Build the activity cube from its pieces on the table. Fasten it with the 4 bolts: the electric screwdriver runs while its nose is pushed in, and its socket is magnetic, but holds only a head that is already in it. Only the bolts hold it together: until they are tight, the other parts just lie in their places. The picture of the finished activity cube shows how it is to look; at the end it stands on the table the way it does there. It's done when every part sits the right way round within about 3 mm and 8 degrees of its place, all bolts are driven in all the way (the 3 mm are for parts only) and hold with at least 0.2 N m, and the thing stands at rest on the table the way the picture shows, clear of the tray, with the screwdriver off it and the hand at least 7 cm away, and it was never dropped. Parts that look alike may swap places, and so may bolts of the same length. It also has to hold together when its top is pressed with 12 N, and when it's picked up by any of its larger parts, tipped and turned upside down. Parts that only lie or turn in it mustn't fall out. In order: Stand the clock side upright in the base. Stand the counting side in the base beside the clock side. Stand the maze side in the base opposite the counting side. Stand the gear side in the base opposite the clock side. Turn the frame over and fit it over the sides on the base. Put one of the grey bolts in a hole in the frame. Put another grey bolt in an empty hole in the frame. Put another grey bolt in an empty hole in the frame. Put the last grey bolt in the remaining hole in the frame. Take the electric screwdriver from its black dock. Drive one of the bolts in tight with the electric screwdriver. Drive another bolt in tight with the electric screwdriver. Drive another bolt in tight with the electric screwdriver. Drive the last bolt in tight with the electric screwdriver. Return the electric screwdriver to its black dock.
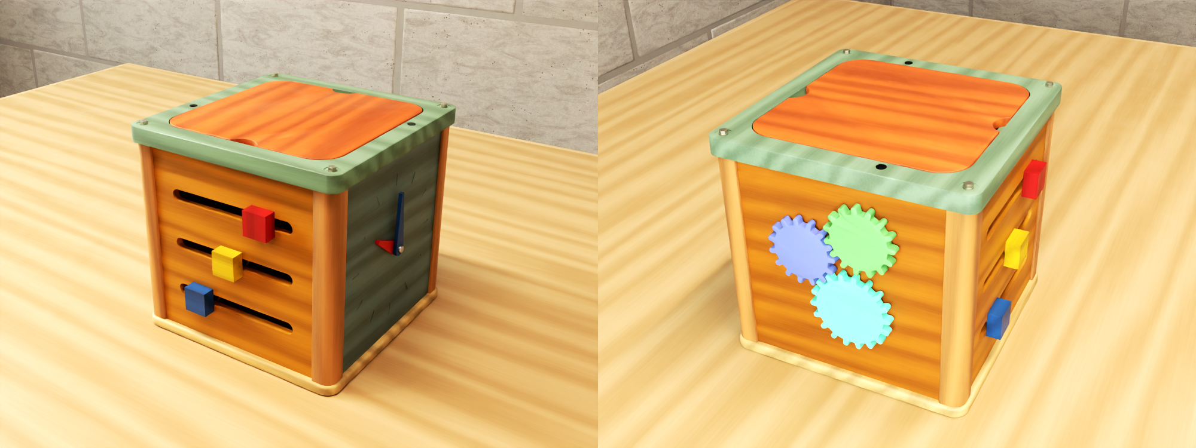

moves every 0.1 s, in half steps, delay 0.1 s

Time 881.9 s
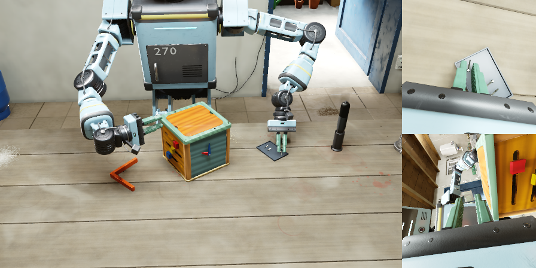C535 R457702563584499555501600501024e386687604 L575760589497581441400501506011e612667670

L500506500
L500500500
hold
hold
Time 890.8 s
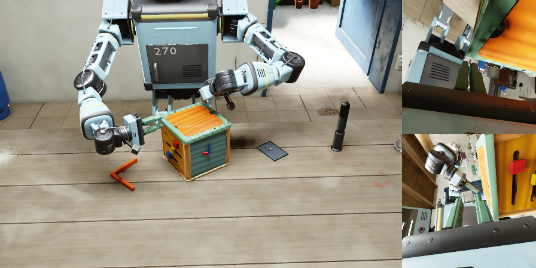C535 R457702563584499555501600501024e386687604 L494708612461567563417504444006e581679619

L498508504
L500506502
hold
hold
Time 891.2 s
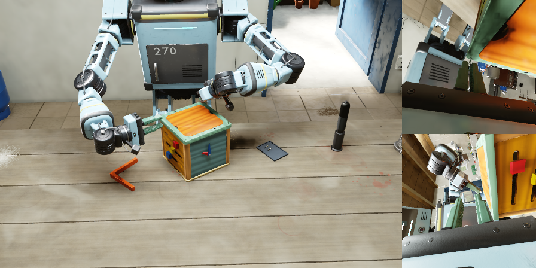C535 R457702563584499555501600501024e386687604 L494709613461567563417504444006e581680619

hold
L500500498500500498500
hold
L500500500
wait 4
L500502500
L500504500
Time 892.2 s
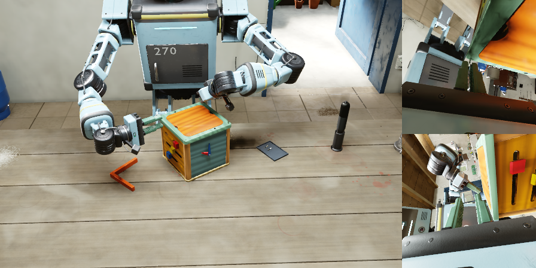C535 R457702562584499555501600501024e386687604 L494709613461567563417505444006e580679619

hold
L502502502
L502502502
L500504500
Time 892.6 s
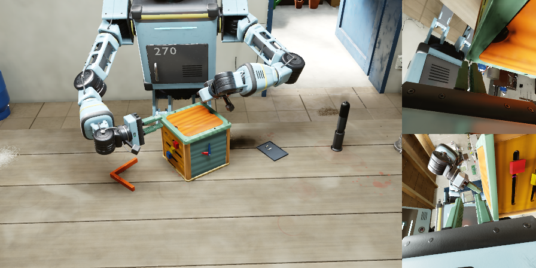C535 R457702562584499555501600501024e386687604 L494710613461567563417505444006e580680619

L498504500
hold
L496504498
hold
L498502498
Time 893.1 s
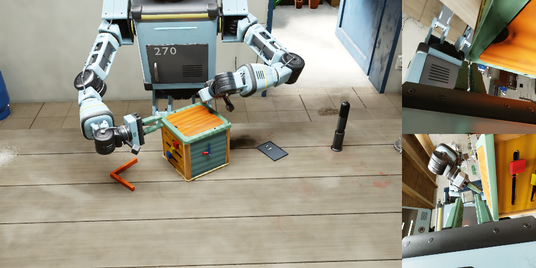C535 R458702563584499555501600501024e386687604 L494710613461567564417505444006e580680619

hold
L502500500
L504502500
hold
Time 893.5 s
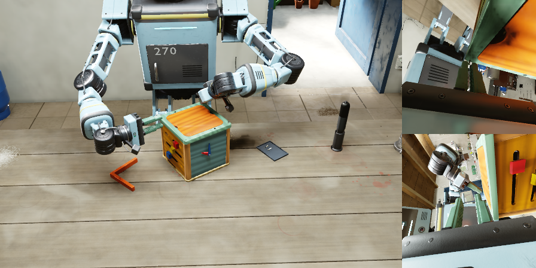C535 R457702563584499555501600501024e386687604 L494711613461567563417505444006e580680619

L504502502
L504504502
L502504500
hold
